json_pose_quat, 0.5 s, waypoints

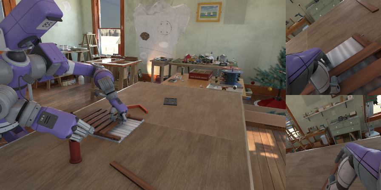R 605 -177 969, 10 78 -62, 99 -13 -1, 23, tips 16 20 107, 17 73 108, 7 44 74, -10 40 66. L 464 257 776, -12 -3 -99, -99 3 12, 11, tips 17 -29 107, 18 -64 109, 6 -45 63, -10 -43 56. Base. Camera 960 -598 1237, -36 88 -29, 92 39 2
{"right": {"position": [0.605, -0.177, 0.969], "rotation": [0.291, -0.679, -0.591, -0.325], "gripper": 0.023, "thumb": [0.016, 0.020, 0.107], "index": [0.017, 0.073, 0.108], "middle": [0.007, 0.044, 0.074], "ring": [-0.010, 0.040, 0.066]}, "left": {"position": [0.464, 0.257, 0.776], "rotation": [0.051, 0.695, -0.716, -0.032], "gripper": 0.011, "thumb": [0.017, -0.029, 0.107], "index": [0.018, -0.064, 0.109], "middle": [0.006, -0.045, 0.063], "ring": [-0.010, -0.043, 0.056]}, "base": [0.000, 0.000, 0.000]}

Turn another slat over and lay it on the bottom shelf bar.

{"right": {"index": [0.016, 0.073, 0.108]}, "left": {"position": [0.464, 0.256, 0.776], "gripper": 0.013, "thumb": [0.017, -0.027, 0.107], "index": [0.017, -0.066, 0.109], "ring": [-0.010, -0.043, 0.055]}}
